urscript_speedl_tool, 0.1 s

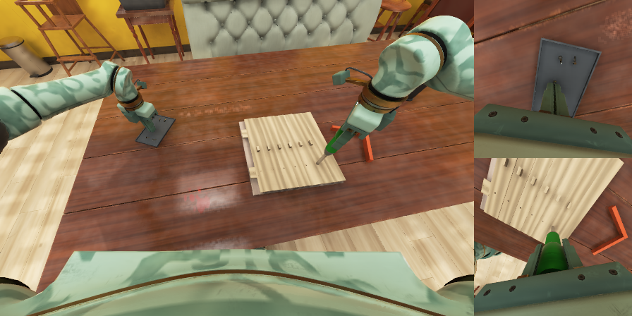R 276 339 255, 0 100 0, 61 0 79, 37. L -341 485 417, 0 100 0, 95 0 -31, 2. Base. Head 0 60. Camera 500, 0 87 50, 100 0 0

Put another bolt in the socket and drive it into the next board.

speedl(in_tool([0.000, 0.000, 0.000, 0.00, 0.00, 0.00]), a=5) # right
rq_move(208) # right
speedl(in_tool([0.000, 0.000, 0.000, 0.00, 0.00, 0.00]), a=5) # left
rq_move(254) # left
set_base([0.000, 0.000, 0.00])
set_head([0.00, 0.00])
